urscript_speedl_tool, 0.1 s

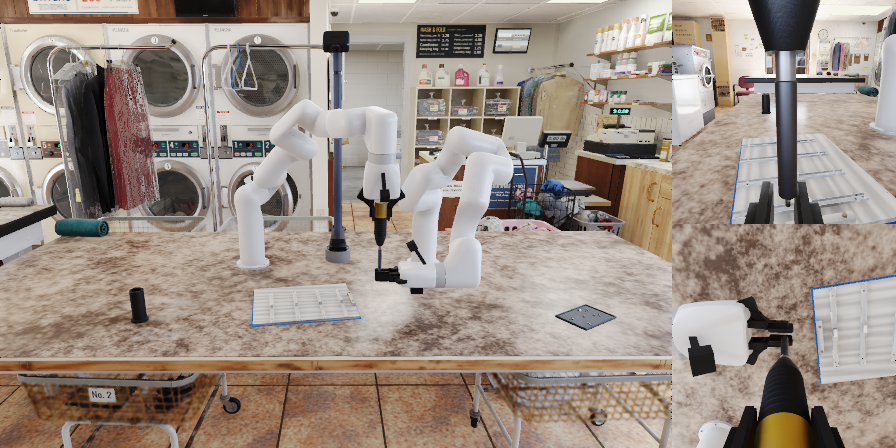R 128 317 1264, 1 99 14, -100 1 0, 36. L 141 513 1267, -100 0 3, 3 0 100, 14. Camera 627, 0 27 96, 100 0 0

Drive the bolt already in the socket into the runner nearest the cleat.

speedl(in_tool([-0.010, 0.011, -0.017, 0.00, 0.00, 0.00]), a=5) # right
rq_move(252) # right
speedl(in_tool([-0.011, 0.006, -0.019, 0.00, 0.00, 0.00]), a=5) # left
rq_move(215) # left
